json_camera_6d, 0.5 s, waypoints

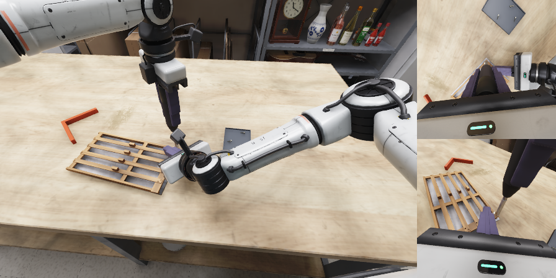R -128 36 585, -52 -13 85, 79 -45 41, 0. L -102 -62 512, -1 67 74, 61 59 -53, 36. Base. Camera 499, 0 -67 -74
{"right": {"position": [-0.128, 0.036, 0.585], "rotation": [-0.331, -0.881, -0.338, 0.790, -0.454, 0.413], "gripper": 0.000}, "left": {"position": [-0.102, -0.062, 0.512], "rotation": [0.795, -0.447, 0.411, 0.607, 0.592, -0.530], "gripper": 0.036}, "base": [0.000, 0.000, 0.000]}

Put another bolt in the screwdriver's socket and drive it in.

{"right": {"position": [-0.127, 0.038, 0.587], "rotation": [-0.333, -0.883, -0.332, 0.791, -0.453, 0.412], "gripper": 0.000}, "left": {"position": [-0.103, -0.057, 0.517], "rotation": [0.795, -0.448, 0.410, 0.607, 0.592, -0.531], "gripper": 0.026}, "base": [0.000, 0.000, 0.000]}
